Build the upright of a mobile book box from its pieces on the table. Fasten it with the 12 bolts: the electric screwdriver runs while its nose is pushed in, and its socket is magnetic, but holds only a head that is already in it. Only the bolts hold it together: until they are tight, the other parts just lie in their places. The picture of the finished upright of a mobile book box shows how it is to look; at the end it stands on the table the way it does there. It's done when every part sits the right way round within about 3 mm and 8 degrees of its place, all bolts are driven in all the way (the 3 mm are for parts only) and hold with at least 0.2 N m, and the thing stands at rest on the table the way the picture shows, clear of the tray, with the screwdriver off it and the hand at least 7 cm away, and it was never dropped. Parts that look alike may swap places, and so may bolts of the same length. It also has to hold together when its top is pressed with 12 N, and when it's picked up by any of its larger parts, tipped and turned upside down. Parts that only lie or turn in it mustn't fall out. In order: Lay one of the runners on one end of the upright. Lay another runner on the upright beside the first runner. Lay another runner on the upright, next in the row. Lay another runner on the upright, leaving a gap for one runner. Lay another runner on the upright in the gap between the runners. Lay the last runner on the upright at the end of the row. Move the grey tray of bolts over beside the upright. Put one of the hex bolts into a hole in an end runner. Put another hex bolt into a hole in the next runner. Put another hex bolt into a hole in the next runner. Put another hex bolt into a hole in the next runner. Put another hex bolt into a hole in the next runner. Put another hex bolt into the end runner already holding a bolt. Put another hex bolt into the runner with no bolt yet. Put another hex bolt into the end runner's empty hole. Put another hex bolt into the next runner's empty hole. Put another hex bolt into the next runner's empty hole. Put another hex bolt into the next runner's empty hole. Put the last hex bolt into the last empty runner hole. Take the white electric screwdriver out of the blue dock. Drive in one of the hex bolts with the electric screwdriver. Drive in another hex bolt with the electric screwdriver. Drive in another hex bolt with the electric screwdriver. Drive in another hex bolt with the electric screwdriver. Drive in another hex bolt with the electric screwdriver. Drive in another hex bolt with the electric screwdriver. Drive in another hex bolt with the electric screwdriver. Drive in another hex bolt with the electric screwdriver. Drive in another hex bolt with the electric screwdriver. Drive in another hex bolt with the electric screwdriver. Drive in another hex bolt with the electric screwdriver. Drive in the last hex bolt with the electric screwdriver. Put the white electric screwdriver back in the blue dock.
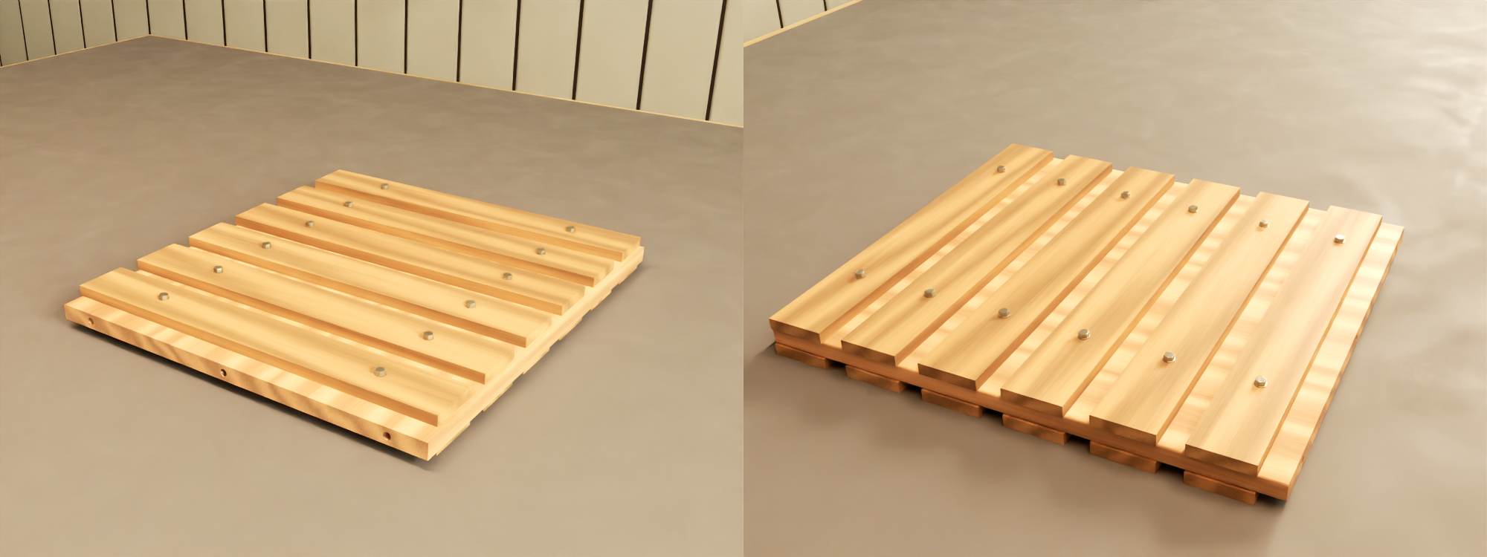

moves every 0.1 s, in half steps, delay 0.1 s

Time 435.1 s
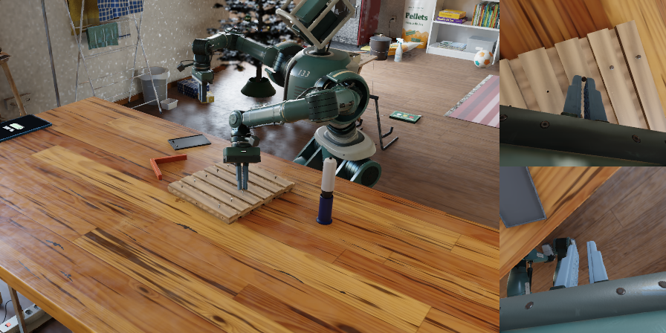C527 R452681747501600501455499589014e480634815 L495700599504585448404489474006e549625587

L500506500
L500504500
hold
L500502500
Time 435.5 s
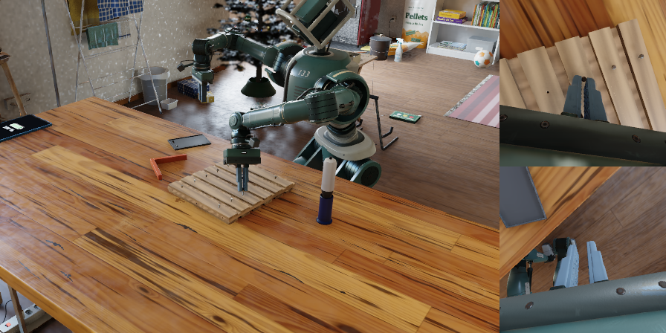C527 R452681747501600501455499589014e480634815 L496701599504585448404489474006e549626587

L500504498
hold
L500502500
hold
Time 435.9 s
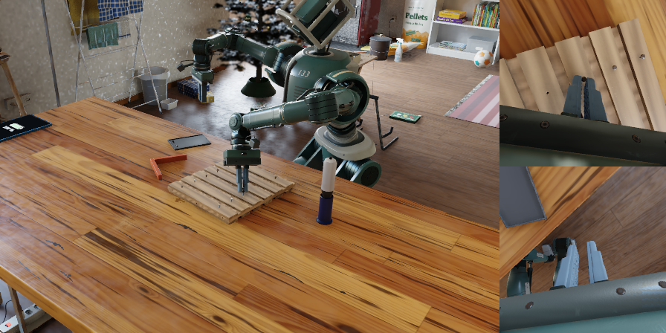C527 R452681747501600501455499589014e480634815 L496702599504585448404489474006e549626587

hold
hold
hold
hold
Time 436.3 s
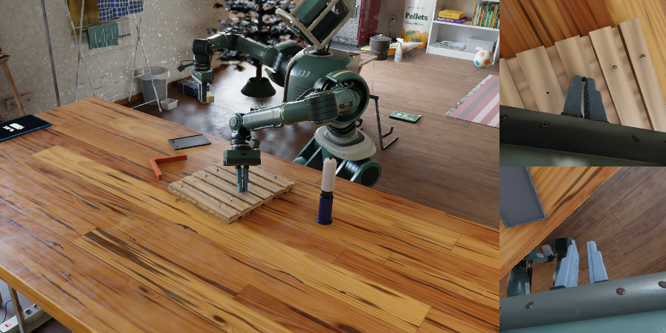C527 R452681747501600501455499589014e480634815 L496702599504585448404489474006e549626587

hold
hold
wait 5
L500502500500500500514
L500502500500500500508
